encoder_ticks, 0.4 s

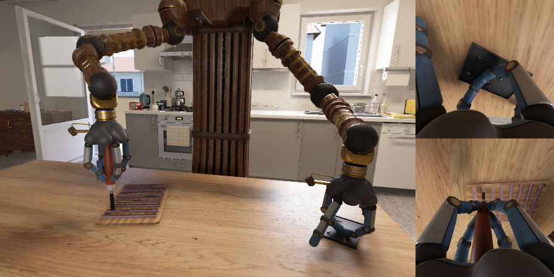R joints 39 75 -110 82 77 -69 -100, 725 -222 138, -1 1 -100, -84 54 1, 22, tips 0 -25 177, 20 -1 178, 1 17 178, -21 1 177. L joints 64 43 -80 67 46 -77 47, 674 494 4, 5 -5 -100, -72 -69 0, 0, tips 0 7 162, 140 0 162, 0 -8 162, -146 0 158. Torso joints 496. Base. Camera 1362 241 408, -96 -21 -20, -22 98 1
2494,2896,801,2978,2927,1267,914,22,0,-25,177,20,-1,178,1,17,178,-21,1,177,2774,2540,1134,2809,2571,1178,2579,0,0,7,162,140,0,162,0,-8,162,-146,0,158,496,0,0,2048

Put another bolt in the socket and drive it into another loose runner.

2499,2896,800,2984,2924,1268,917,7,0,3,160,-22,-1,146,3,-21,149,18,-3,147,2776,2538,1135,2810,2574,1181,2575,0,0,5,161,128,0,171,0,-4,160,-138,0,164,496,0,0,2048
